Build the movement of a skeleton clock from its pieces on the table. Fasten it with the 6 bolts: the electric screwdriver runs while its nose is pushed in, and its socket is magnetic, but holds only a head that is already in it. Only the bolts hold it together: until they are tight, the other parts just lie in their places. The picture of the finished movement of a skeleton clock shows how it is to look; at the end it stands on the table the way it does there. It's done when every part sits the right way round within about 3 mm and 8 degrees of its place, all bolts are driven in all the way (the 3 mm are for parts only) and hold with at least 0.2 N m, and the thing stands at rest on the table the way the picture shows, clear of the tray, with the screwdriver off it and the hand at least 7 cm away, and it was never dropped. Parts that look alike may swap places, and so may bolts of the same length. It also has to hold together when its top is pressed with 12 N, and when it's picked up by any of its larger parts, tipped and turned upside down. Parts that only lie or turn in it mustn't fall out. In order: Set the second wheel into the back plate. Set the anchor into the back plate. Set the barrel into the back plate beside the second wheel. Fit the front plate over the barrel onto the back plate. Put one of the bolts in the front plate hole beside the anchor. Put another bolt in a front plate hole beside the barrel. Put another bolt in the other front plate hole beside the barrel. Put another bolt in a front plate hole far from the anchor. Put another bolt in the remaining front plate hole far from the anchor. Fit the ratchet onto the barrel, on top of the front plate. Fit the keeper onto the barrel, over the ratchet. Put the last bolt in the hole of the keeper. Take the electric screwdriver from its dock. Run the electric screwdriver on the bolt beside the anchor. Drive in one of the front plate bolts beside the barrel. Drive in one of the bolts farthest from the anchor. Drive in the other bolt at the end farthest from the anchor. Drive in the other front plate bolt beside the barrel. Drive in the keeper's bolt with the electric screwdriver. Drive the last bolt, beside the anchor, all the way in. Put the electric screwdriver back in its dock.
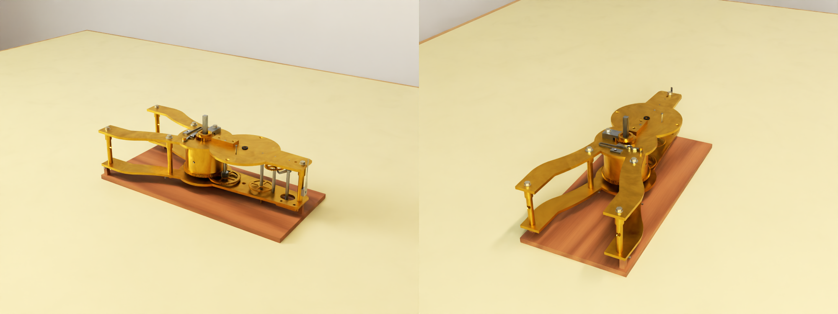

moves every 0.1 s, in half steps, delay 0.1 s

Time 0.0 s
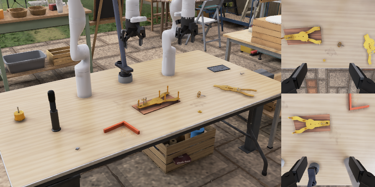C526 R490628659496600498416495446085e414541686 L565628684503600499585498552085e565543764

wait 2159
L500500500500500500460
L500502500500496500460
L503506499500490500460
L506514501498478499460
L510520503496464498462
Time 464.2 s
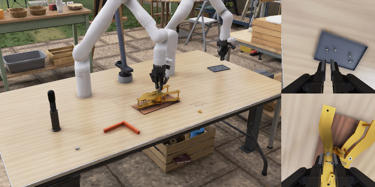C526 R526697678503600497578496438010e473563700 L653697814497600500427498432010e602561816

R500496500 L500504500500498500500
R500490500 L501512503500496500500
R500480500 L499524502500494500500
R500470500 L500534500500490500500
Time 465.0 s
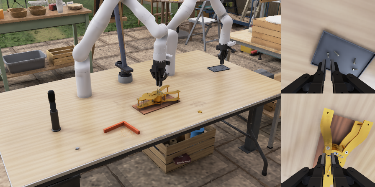C526 R526688677503600497578496438011e468559701 L653707814496600500434498425010e609566817

L500518500
L497514501
R500500500 L499508502
L499506502
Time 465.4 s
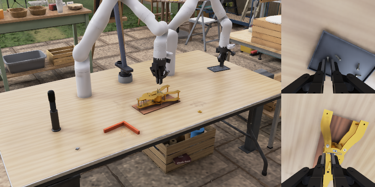C526 R526686677503600497578496438011e468559701 L653711814496600500435498424010e611567817

hold
L500502500
L500502500500500500490
hold
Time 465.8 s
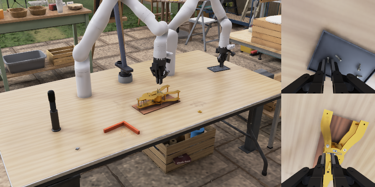C526 R527686677503600497578496438011e468559701 L653711815497600500435498424007e611567817

hold
hold
hold
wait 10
R500500500500500500505
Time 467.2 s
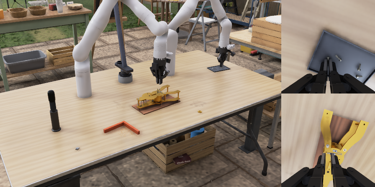C526 R526686677503600497578496438011e468559701 L653711815497600500435498424002e611567817

R505498507501500498500 L500498500
R513494518504502497500 L500492500
R526488536507502495500 L502480496499502497500
R540486553509502491497 L501470489497508496500
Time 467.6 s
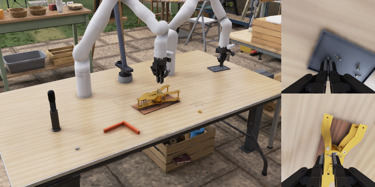C526 R529685681505600499577496437016e467559701 L653709814497600500434498425002e610566817

R552482568513502489500 L491466475492518494500
R559480581516502486500 L477468458488528489500
R563476583516504486500 L466472439481538485500
R565476583516504486500 L458476424477544483500
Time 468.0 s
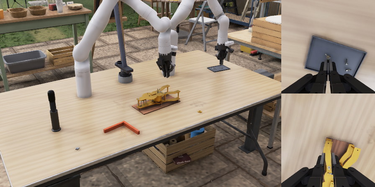C526 R542680697514599509576496435013e467559703 L649703806504600491420498439002e600561821

R566474582516504486500 L450476418473548483500
R567472583517502484500 L444476412471550487500
R564472581516502483500 L439478414469548491500
R559478573515504485500 L433482413470546493500
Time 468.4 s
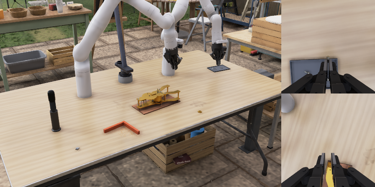C526 R556674715525595520574495433013e469560705 L638698789506595471404498471002e588562835

R547492561512504490500 L428480417469544495500
R535504541508502493500 L424476420470542498500
R521510525505500494500 L423474426472542501500e488554570
R511512513 L423478426474540502500
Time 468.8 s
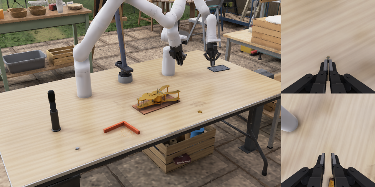C526 R564673725530592525572495431013e472562706 L623693772497588452400498503002e583571849

R503510504 L422480430475538505500
R501506503 L414480430475538505500
L414480432477536506500
L415480433480534508500
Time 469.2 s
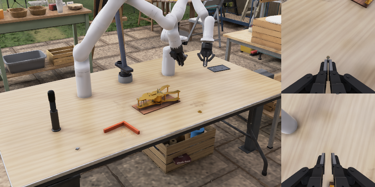C526 R565675726531592526572495431013e472563706 L608690759482579442404498528002e585579856

L418482432481534510500
L418484432481534510500
L414484435481532510500
L414484439484530510500
